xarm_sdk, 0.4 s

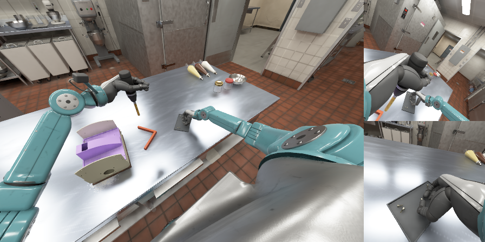R 570 -381 3, 20 46 -87, 92 -39 0, 2, tips 18 34 107, 18 59 108, 7 44 75. L 522 -173 379, -41 -88 -24, -90 43 -3, 0, tips 15 -43 122, 21 -47 124, 5 -41 122. Base. Head -36 47. Camera 129 -47 613, 55 -40 -73, -59 -81 0
right.set_servo_cartesian([570.1, -381.4, 2.5, 179.8, -30.0, 66.8])
right.set_gripper_position(21)
right.move_thumb(17.6, 34.2, 106.7)
right.move_index(18.1, 59.4, 108.2)
right.move_middle(6.5, 43.8, 74.5)
left.set_servo_cartesian([522.2, -172.7, 379.3, -173.2, -76.0, -121.9])
left.set_gripper_position(0)
left.move_thumb(14.8, -43.1, 122.0)
left.move_index(21.2, -47.1, 124.4)
left.move_middle(4.7, -40.9, 122.0)
base.move(0.0, 0.0, 0.0)
head.move(-36.3, 47.1)

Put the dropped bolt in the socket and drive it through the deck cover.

right.set_servo_cartesian([570.6, -382.5, -2.9, 179.8, -30.0, 66.8])
right.move_thumb(17.6, 34.1, 106.7)
right.move_index(18.3, 59.3, 108.4)
right.move_middle(6.5, 43.8, 74.7)
left.set_servo_cartesian([522.1, -172.6, 379.8, -173.3, -75.7, -121.8])
left.move_thumb(25.8, -75.0, 104.0)
left.move_index(17.2, -14.9, 103.4)
left.move_middle(5.2, -33.4, 117.1)
base.move(0.1, 0.1, 0.0)
